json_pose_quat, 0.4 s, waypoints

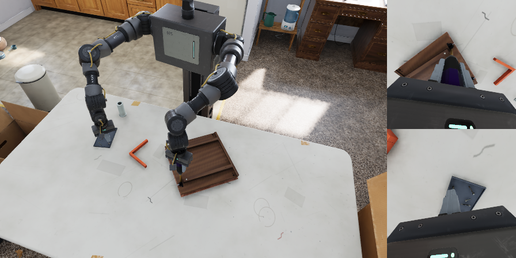R 602 -225 40, -1 0 -100, 80 -61 -1, 0. L 652 268 174, 0 0 -100, 0 -100 0, 33. Base. Camera 1174 589 1166, -58 -28 -76, -45 89 1
{"right": {"position": [0.602, -0.225, 0.040], "rotation": [0.004, -0.896, -0.444, 0.002], "gripper": 0.000}, "left": {"position": [0.652, 0.268, 0.174], "rotation": [0.001, -1.000, 0.002, 0.001], "gripper": 0.033}, "base": [0.000, 0.000, 0.000]}

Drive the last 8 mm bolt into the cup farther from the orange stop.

{"right": {"position": [0.602, -0.225, 0.041], "rotation": [0.005, -0.896, -0.444, 0.002], "gripper": 0.001}, "left": {"position": [0.651, 0.268, 0.171], "rotation": [0.002, -1.000, 0.003, -0.001], "gripper": 0.000}}
